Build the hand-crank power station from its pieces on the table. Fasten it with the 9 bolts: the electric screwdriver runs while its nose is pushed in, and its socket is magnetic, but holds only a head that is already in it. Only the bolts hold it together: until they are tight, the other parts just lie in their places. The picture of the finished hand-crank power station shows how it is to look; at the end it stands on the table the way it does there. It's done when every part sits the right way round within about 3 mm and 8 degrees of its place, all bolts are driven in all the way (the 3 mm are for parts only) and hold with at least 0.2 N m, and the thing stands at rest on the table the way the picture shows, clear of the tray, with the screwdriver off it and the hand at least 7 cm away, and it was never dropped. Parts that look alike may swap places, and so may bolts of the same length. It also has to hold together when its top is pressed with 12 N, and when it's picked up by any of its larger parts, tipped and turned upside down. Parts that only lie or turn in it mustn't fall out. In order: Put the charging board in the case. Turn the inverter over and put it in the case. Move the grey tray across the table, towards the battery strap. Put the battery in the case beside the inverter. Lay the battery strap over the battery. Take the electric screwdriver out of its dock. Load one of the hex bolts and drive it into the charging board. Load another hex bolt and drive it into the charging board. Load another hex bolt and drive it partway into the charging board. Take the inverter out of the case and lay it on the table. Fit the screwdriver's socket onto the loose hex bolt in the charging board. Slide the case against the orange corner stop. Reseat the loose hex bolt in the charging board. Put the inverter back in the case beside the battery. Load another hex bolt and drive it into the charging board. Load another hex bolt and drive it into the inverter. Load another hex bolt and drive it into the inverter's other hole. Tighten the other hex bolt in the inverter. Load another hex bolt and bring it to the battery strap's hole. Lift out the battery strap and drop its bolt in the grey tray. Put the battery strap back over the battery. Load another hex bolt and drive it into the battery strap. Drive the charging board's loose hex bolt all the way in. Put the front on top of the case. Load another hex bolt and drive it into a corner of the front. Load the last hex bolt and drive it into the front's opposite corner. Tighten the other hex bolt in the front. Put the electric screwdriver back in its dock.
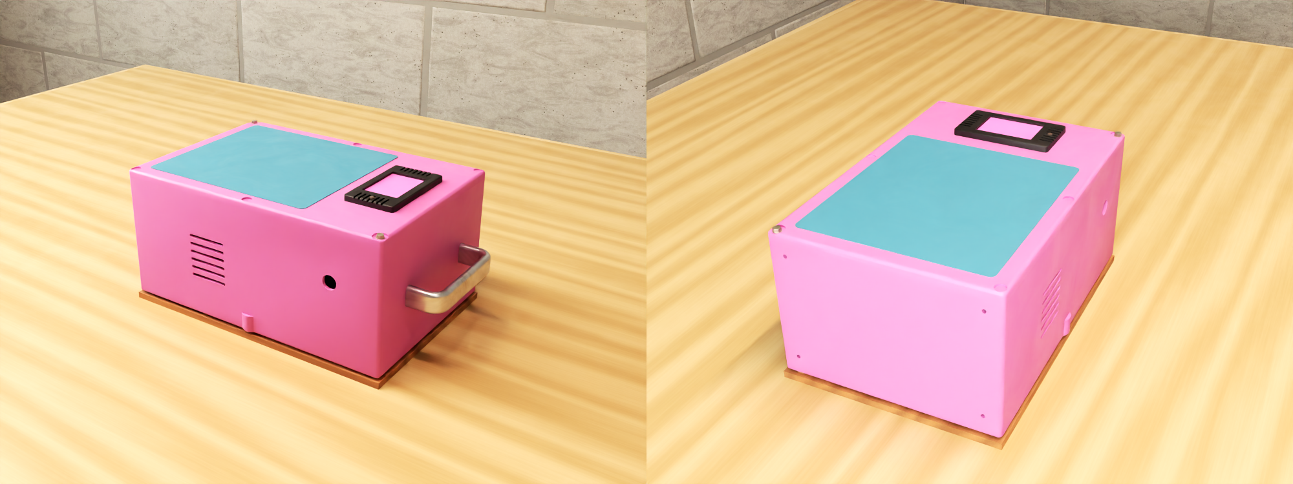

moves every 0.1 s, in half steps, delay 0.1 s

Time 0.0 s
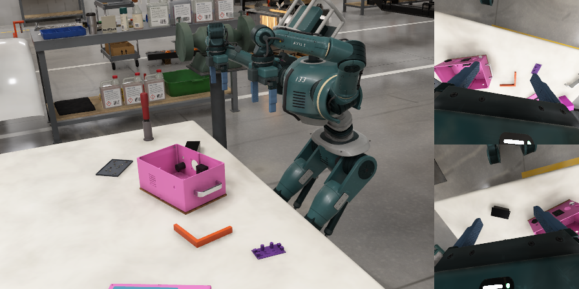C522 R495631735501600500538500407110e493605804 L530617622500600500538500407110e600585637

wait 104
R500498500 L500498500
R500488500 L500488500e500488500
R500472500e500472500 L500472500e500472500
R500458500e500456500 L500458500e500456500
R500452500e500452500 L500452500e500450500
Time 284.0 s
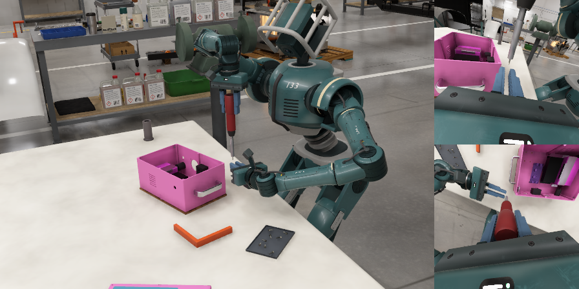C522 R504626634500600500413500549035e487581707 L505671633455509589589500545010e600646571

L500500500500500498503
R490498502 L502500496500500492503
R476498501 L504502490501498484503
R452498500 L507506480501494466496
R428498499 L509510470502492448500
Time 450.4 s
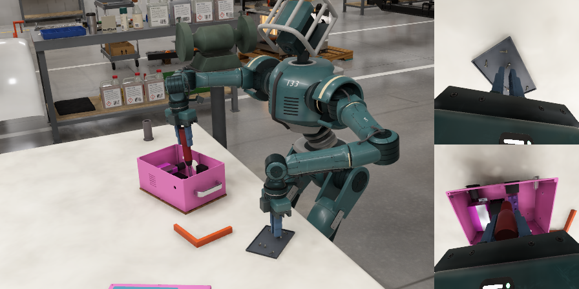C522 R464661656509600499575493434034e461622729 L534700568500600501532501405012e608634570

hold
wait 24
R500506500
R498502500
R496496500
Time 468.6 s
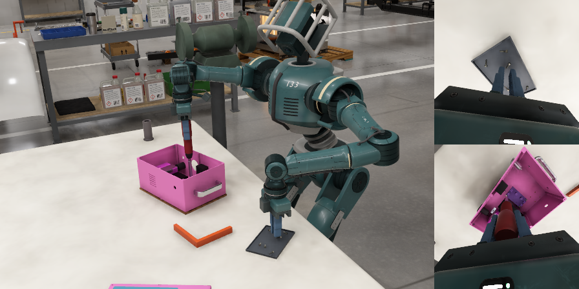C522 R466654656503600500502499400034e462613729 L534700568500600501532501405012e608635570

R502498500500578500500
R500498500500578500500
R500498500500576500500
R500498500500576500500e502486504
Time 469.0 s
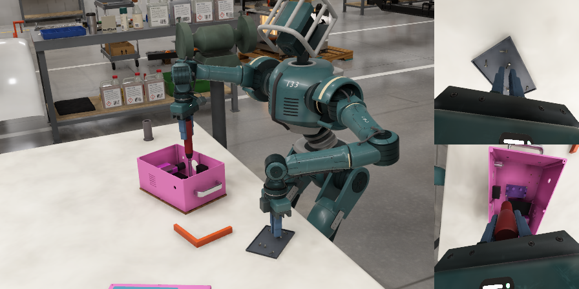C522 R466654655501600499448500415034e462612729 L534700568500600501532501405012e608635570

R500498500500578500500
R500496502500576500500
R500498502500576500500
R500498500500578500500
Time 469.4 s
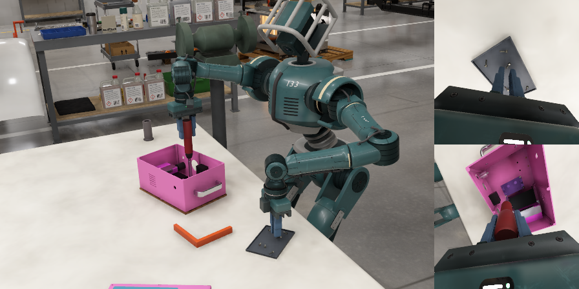C522 R466654655501600499410500456034e463609730 L534700568500600501532501405012e608634570

R500498500500576500500
R502496500500576500500
R502496500500574500500
R502498500500568500500
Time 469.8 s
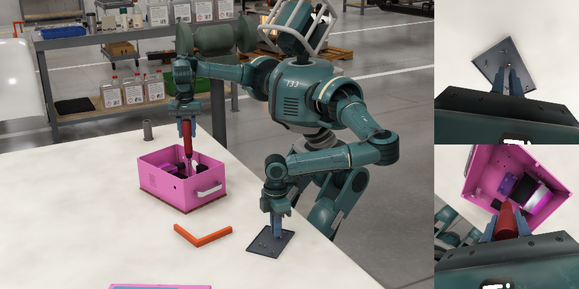C522 R466653655500600499400500510034e463608730 L534700568500600501532501405012e608634570

R500498500500558500500
R500498502500540502500
R500498502500524502500
R500498500500510500500
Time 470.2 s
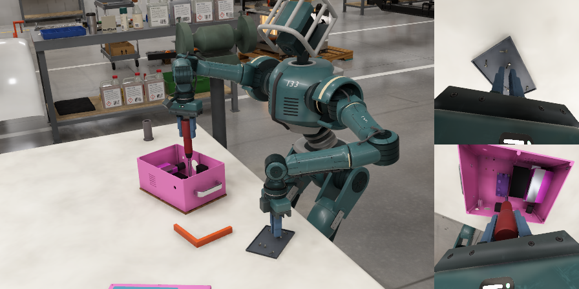C522 R466654655499600499411499545034e463607730 L534700568500600501532501405012e608634570

hold
R500498500500500500500
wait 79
R502498500
R504500502
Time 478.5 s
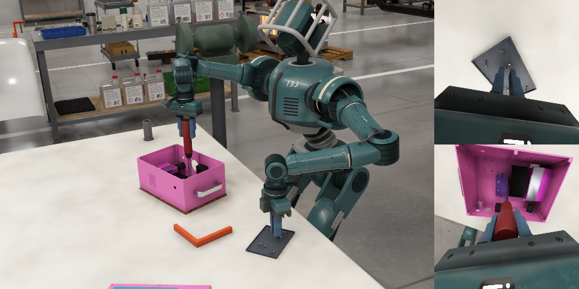C522 R466654655499600499412499548034e463607730 L534700568500600501532501405012e608634570

R506500504
R506502506
R506502504498502500500
R506502502
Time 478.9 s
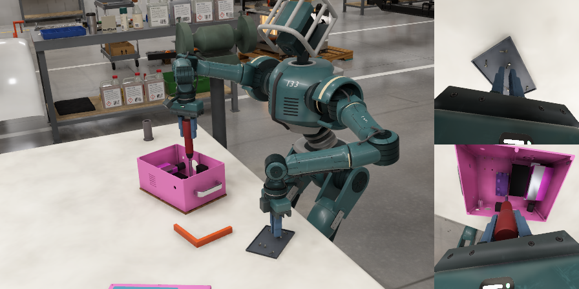C522 R467654656499600499412499548034e463607731 L534700568500600501532501405012e608634570

hold
R502498500
R502498500
hold
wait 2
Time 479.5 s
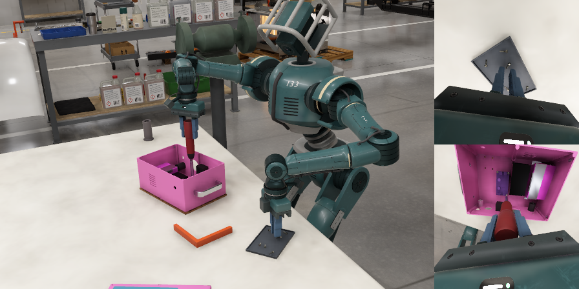C522 R468655656499600499412500548034e463607732 L534700568500600501532501405012e608634570

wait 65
R498498500500496498500
R496500500500492498500
R494502500500488498500
R494504500500484498500
R492502500498482498500
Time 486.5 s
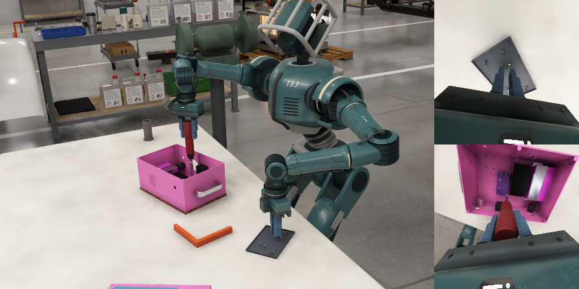C522 R467655656500600499410501544034e463608732 L534700568500600501532501405012e608634570

R492502498498480496500
R492502498498478496500e500500500
R494504498500478498500
R494504500500482498500
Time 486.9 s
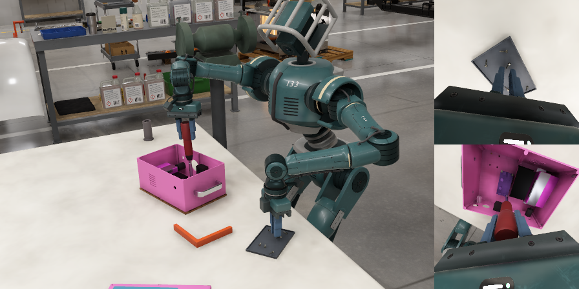C522 R466656656503600498405504530034e462609732 L534700568500600501532501405012e608634570

R496506500498484498500
R496506500498488498500
R500506500
R500506500
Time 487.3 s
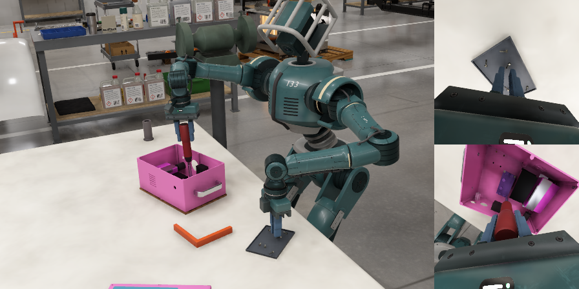C522 R465658656505600498402505518034e462610732 L534700568500600501532501405012e608634570

hold
R500500500
hold
hold
R500498500500498500500
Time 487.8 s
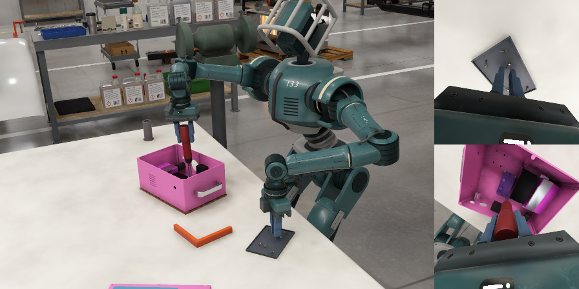C522 R465659655505600498402505518034e462611732 L534700568500600501532501405012e608634570

hold
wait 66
R502500500
R502502500
R502504500
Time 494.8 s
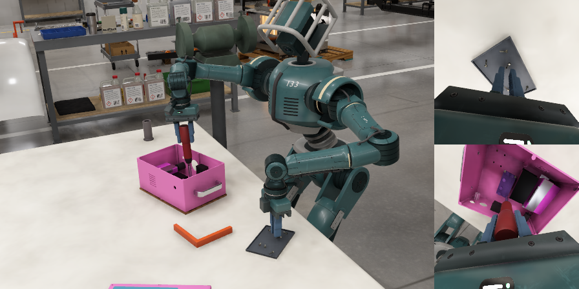C522 R465659655505600498402505517034e462611732 L534700568500600501532501405012e608634570

R500502500
R500502500
R500502500
R500504500
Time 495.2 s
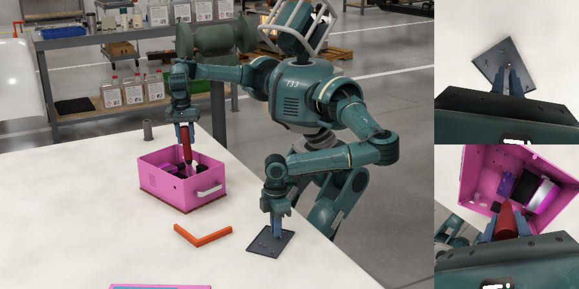C522 R465660655505600498402505517034e462611732 L534700568500600501532501405012e608634570

R500498500
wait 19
R500502500
R500506500
R500510500
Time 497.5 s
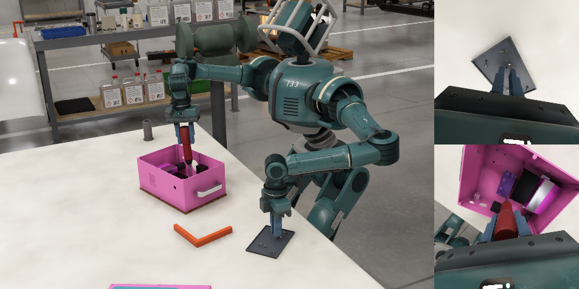C522 R465660655505600498402505517034e462611732 L534700568500600501532501405012e608634570

hold
hold
hold
hold
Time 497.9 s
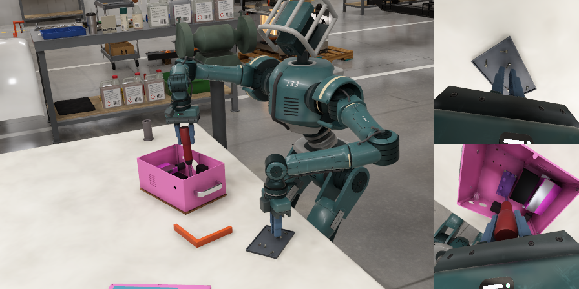C522 R465661655505600498402506517034e462612732 L534700568500600501532501405012e608634570

R500506498
hold
hold
R500506500
hold
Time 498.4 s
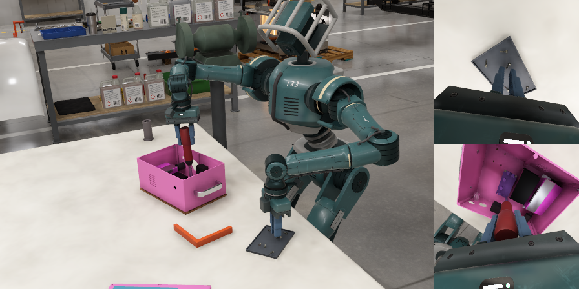C522 R465661655505600498402506517034e462612732 L534700568500600501532501405012e608634570

R500508500
hold
hold
R500506498500502500500
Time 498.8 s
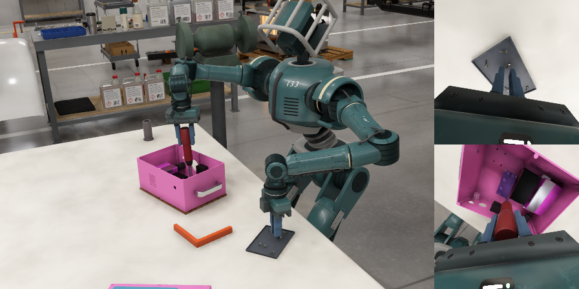C522 R465661655505600498401506516034e462612732 L534700568500600501532501405012e608634570

hold
hold
Re494532500
hold
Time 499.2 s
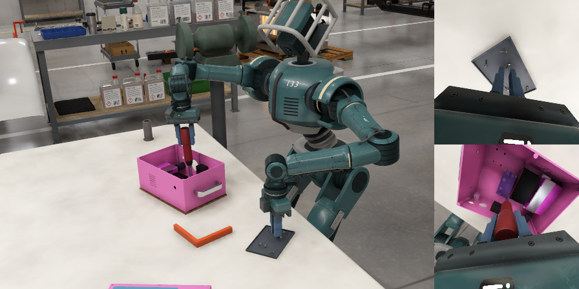C522 R465661655505600498402505517034e462612732 L534700568500600501532501405012e608634570

hold
hold
hold
hold
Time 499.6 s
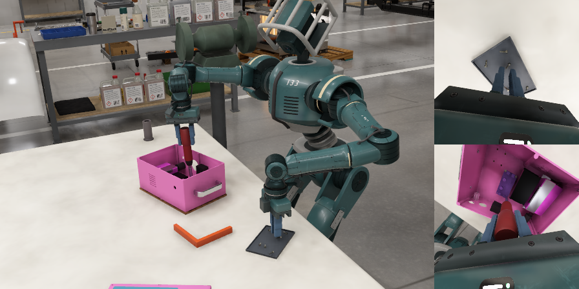C522 R465661655505600498402505517034e461616731 L534700568500600501532501405012e608634570

hold
hold
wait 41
R500506500
R500500500
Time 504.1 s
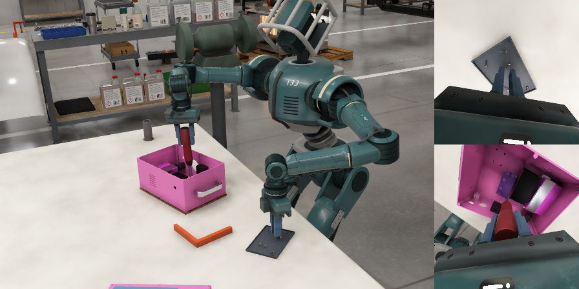C522 R465661655505600498402506517034e461616731 L534700568500600501532501405012e608634570

R500494500
hold
R500496500
hold
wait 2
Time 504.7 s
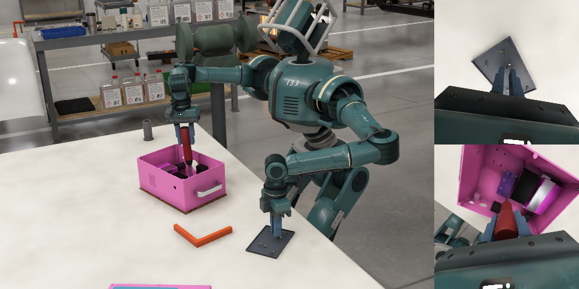C522 R465660655505600498402506517034e461615731 L534700568500600501532501405012e608634570

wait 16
R500498500
R500504500
R500510500
R500514500
hold
hold
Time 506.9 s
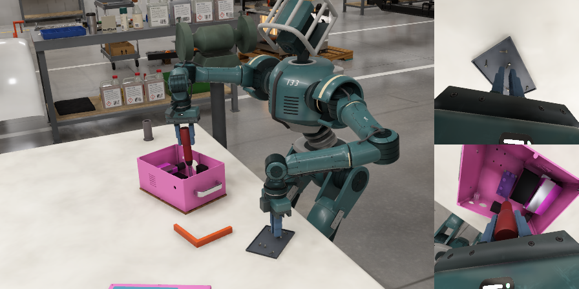C522 R465661655505600498402506517034e461616731 L534700568500600501532501405012e608634570

hold
hold
hold
hold
hold
